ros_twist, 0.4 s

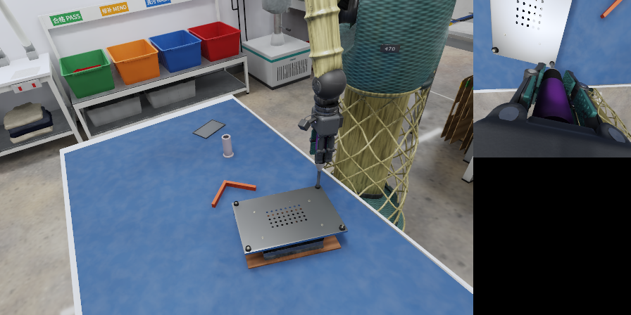R 587 -150 238, 1 -1 -100, -86 -50 0, 35. Base. Camera 1362 -61 831, -71 -35 -61, -37 92 -9

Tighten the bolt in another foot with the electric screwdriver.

twist: {linear: {x: -0.001, y: -0.001, z: 0.016}, angular: {x: 0.00, y: 0.00, z: 0.00}}
gripper: {position: 0.025}
cmd_vel: {linear: {x: 0.000, y: 0.000}, angular: {z: 0.000}}
